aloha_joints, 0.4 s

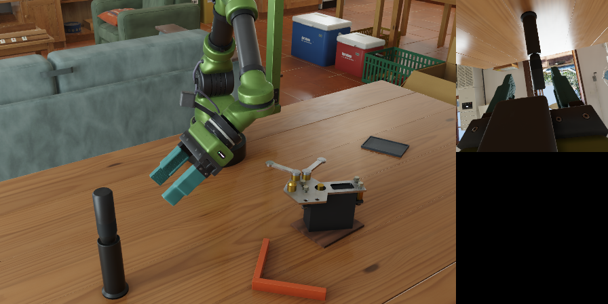R joints 16 26 -8 100 -79 68 -86, 368 -329 191, -13 -78 -61, 99 -16 -1, 62. Camera 1062 -653 647, -74 49 -46, 55 84 0
[0.274, 0.452, -0.134, 1.748, -1.373, 1.190, -1.506, 0.66]

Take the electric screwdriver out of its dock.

[0.451, 0.468, -0.146, 1.741, -1.376, 0.879, -1.543, 0.66]
